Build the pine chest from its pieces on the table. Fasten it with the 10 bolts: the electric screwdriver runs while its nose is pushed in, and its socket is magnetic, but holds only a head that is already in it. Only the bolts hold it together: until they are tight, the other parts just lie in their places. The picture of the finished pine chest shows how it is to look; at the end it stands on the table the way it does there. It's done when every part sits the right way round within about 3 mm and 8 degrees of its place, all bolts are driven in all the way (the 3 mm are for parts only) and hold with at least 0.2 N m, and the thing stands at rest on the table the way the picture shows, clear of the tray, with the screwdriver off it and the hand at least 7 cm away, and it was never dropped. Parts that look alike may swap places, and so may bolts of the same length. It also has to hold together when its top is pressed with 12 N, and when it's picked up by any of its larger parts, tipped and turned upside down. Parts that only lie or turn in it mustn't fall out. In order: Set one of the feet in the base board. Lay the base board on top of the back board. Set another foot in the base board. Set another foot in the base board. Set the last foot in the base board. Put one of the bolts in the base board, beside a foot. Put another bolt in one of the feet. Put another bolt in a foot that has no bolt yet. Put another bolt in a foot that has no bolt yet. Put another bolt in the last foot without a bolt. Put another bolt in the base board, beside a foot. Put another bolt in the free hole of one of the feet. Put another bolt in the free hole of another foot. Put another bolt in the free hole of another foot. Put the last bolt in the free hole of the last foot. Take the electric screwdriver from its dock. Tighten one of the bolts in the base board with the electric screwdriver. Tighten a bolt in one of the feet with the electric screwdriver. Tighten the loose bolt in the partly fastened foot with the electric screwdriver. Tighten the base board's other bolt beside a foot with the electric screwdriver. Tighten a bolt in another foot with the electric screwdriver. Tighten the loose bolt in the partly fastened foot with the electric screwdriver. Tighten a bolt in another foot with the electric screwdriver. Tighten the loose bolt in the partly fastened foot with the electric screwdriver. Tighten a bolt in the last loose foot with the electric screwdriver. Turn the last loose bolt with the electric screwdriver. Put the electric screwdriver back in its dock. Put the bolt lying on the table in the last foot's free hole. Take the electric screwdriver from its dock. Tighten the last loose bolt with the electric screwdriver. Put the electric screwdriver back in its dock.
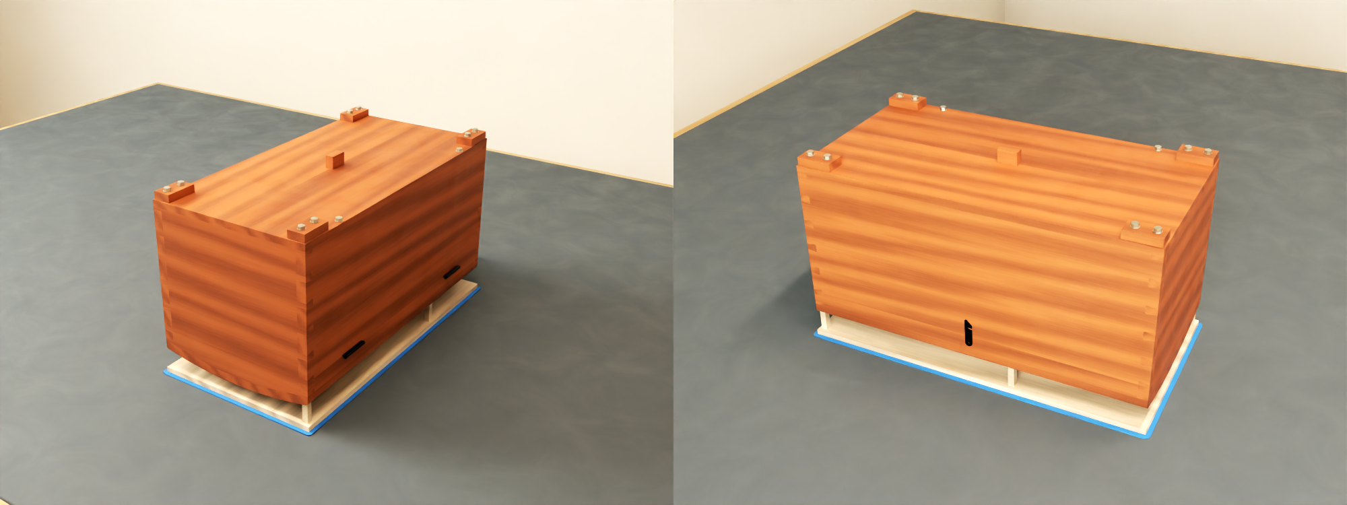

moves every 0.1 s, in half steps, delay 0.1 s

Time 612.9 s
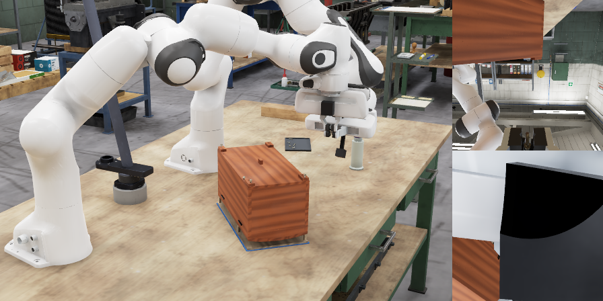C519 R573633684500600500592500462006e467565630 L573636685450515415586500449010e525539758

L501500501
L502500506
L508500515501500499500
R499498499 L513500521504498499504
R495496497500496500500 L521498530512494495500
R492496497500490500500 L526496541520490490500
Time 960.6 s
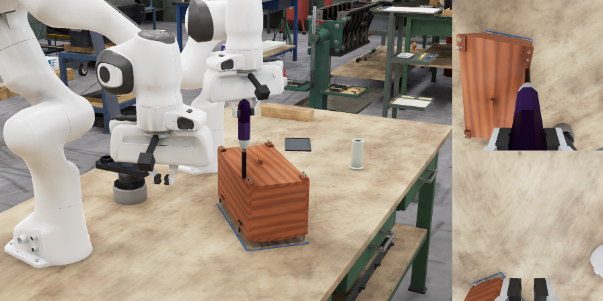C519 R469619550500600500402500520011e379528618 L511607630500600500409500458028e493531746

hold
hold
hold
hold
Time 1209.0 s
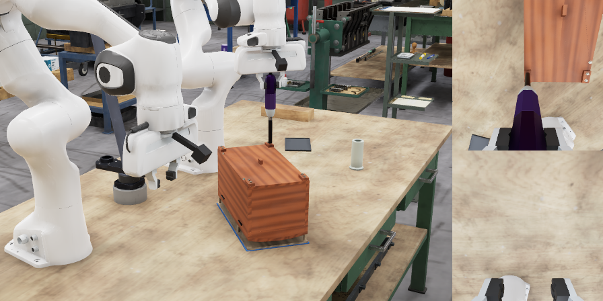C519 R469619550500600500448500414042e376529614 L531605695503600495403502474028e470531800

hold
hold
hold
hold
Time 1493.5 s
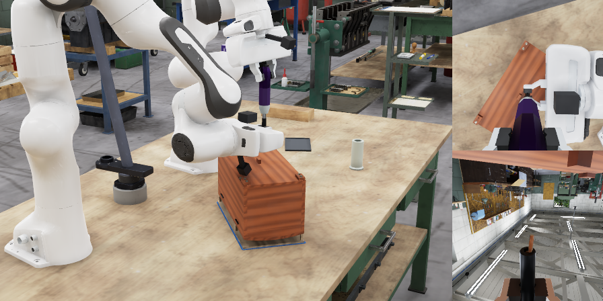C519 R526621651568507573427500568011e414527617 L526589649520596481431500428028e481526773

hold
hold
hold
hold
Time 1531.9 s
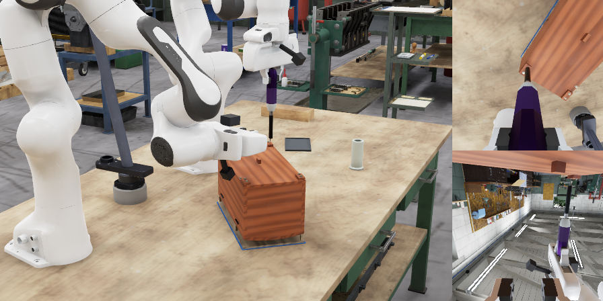C519 R515620640568507573427501568025e404526615 L532601696500600501431500428028e470530798

hold
hold
hold
hold
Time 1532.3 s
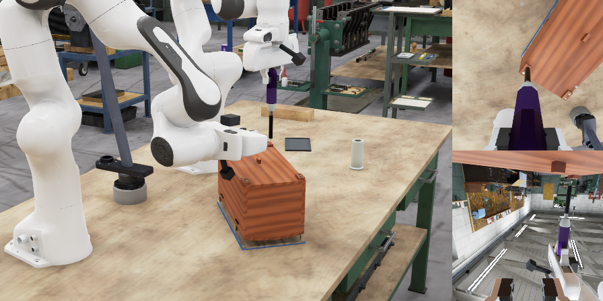C519 R515620640568507573427501568025e404526615 L532601696500600501431500428028e470530798

hold
hold
hold
hold
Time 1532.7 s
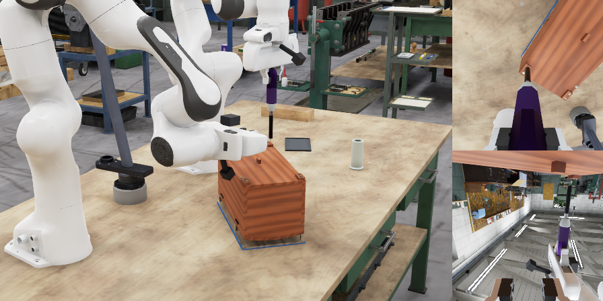C519 R515620640568507573427501568025e404526615 L532601696500600500431500428028e470530798

hold
hold
hold
hold
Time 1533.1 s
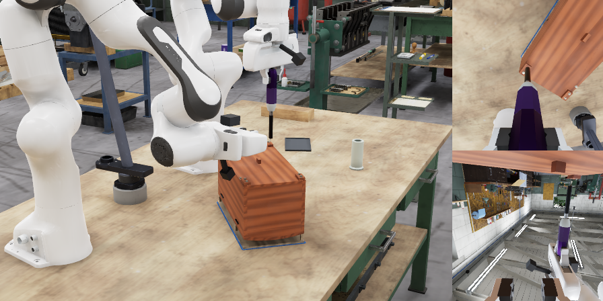C519 R515620640568507573427501568025e404526615 L532601696500600500431500428028e470530798

hold
hold
hold
hold
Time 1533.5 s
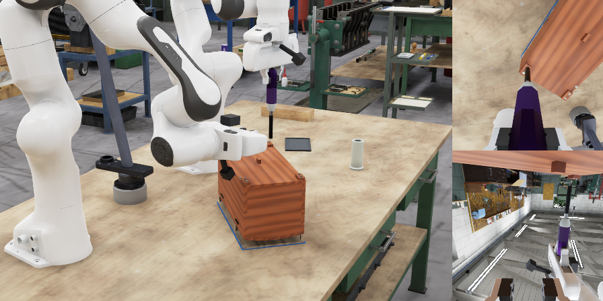C519 R515620640568507573427501568025e404526615 L532601696500600501431500428028e470530798

hold
hold
hold
hold
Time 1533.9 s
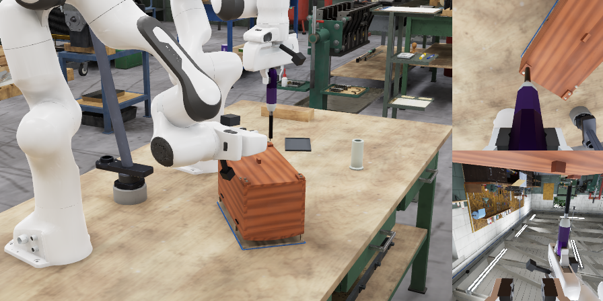C519 R515620640568507573427501568025e404526615 L532601696500600501431500428028e470530798

hold
hold
hold
hold
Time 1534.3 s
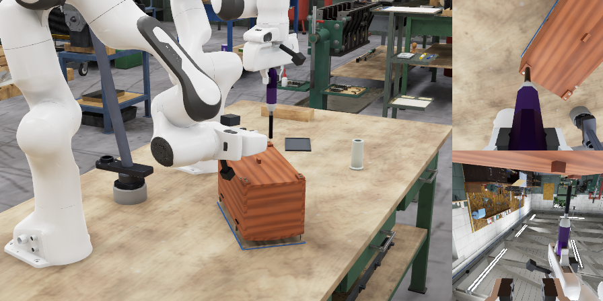C519 R515620640568507573427501568025e404526615 L532601696500600501431500428028e470530798

hold
hold
hold
hold
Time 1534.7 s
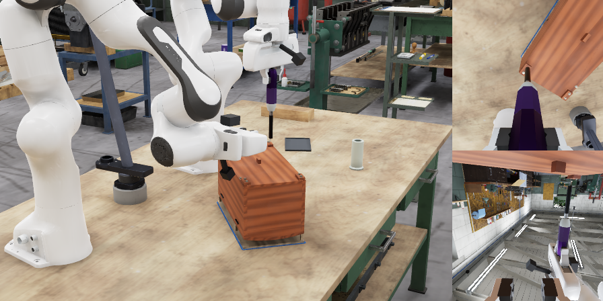C519 R515620640568507573427501568025e404526615 L532601696500600500431500428028e470530798

hold
hold
hold
hold
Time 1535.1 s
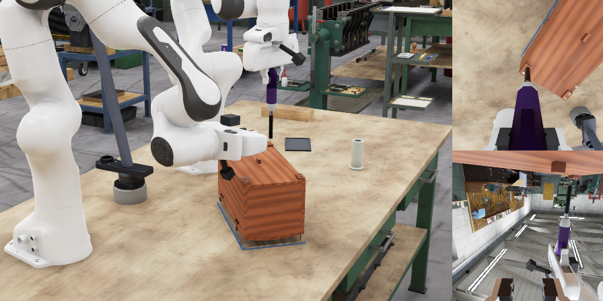C519 R515620640568507573427501568025e404526615 L532601696500600501431500428028e470530798

hold
hold
hold
hold
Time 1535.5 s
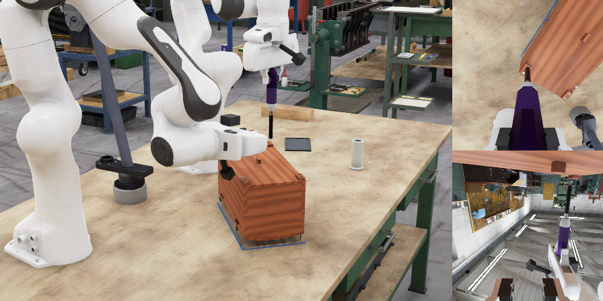C519 R515620640568507573427501568025e404526615 L532601696500600500431500428028e470530798

hold
hold
hold
hold
hold
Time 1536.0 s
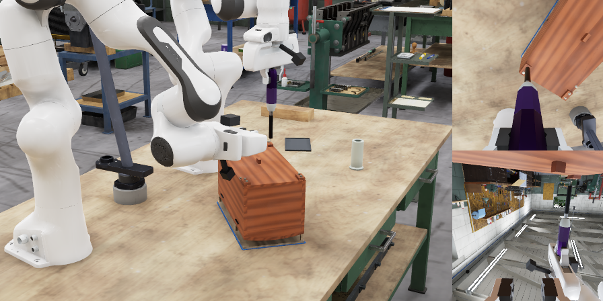C519 R515620640568507573427501568025e404526615 L532601696500600501431500428028e470530798

hold
hold
hold
hold
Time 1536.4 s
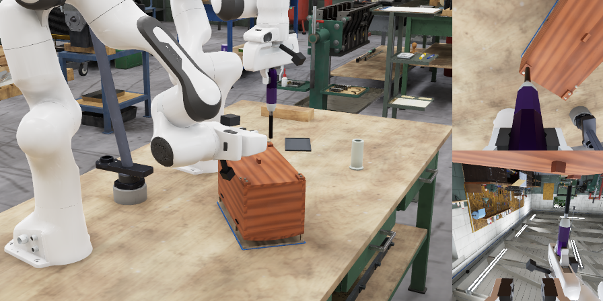C519 R515620640568507573427501568025e404526615 L532601696500600500431500428028e470530798

hold
hold
hold
hold
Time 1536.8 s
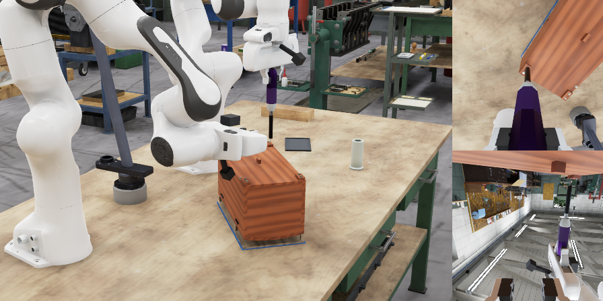C519 R515620640568507573427501568025e404526615 L532601696500600500431500428028e470530798

hold
hold
hold
hold
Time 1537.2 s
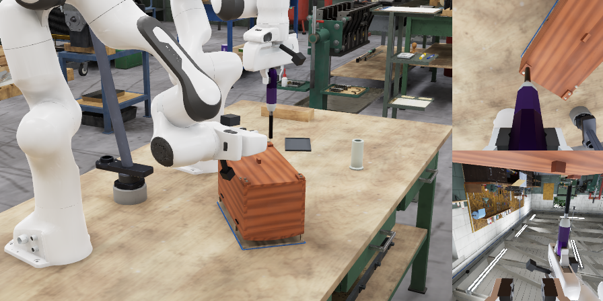C519 R515620640568507573427501568025e404526615 L532601696500600500431500428028e470530798

hold
hold
hold
hold
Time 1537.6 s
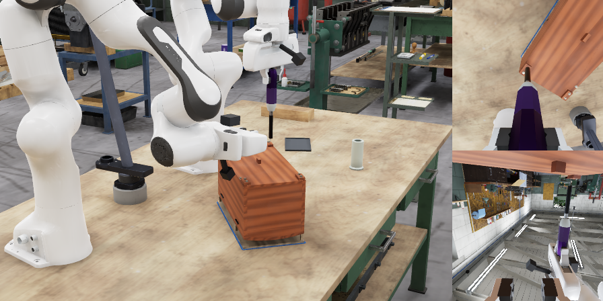C519 R515620640568507573427501568025e404526615 L532601696500600501431500428028e470530798

hold
hold
hold
hold
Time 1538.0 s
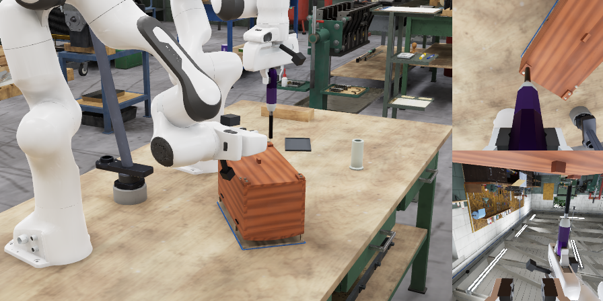C519 R515620640568507573427501568025e404526615 L532601696500600501431500428028e470530798

hold
hold
hold
hold
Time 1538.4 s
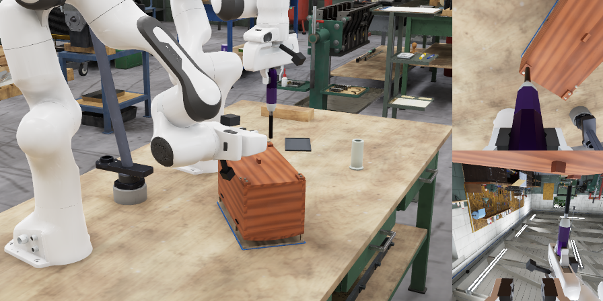C519 R515620640568507573427501568025e404526615 L532601696500600500431500428028e470530798

hold
hold
hold
hold
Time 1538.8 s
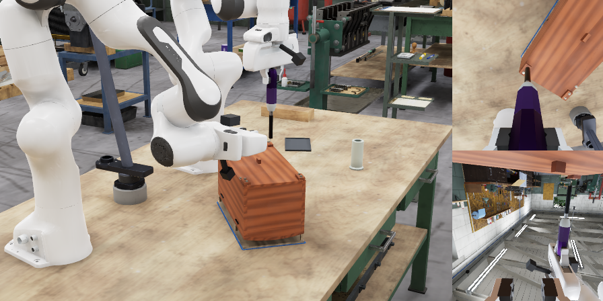C519 R515620640568507573427501568025e404526615 L532601696500600501431500428028e470530798

hold
hold
hold
hold
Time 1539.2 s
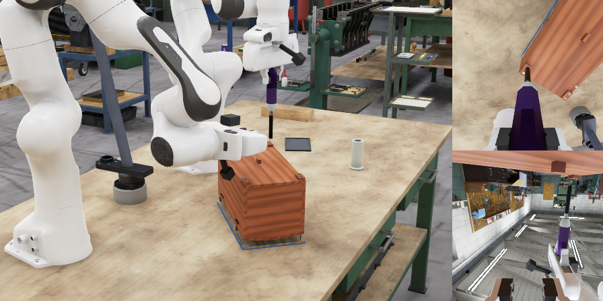C519 R515620640568507573427501568025e404526615 L532601696500600500431500428028e470530798

hold
hold
hold
hold
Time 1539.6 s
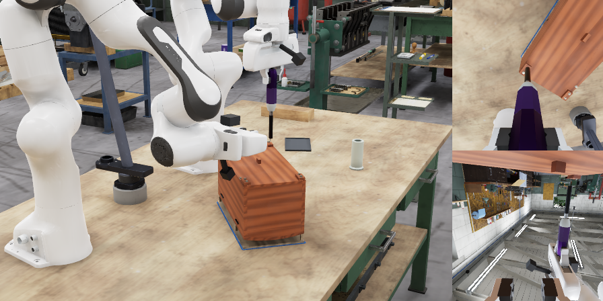C519 R515620640568507573427501568025e404526615 L532601696500600501431500428028e470530798

hold
L500500500
L500502500
L500504500
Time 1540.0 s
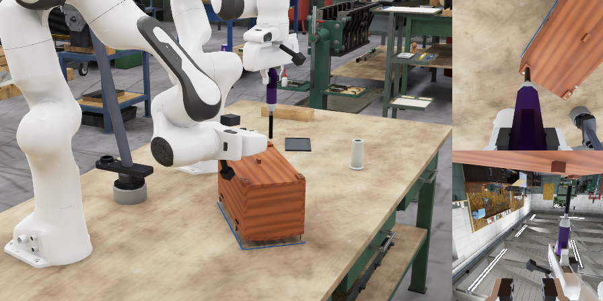C519 R515620640568507573427501568025e404526615 L532601696500600500431500428028e471530798

L500504500
hold
L500502500
hold
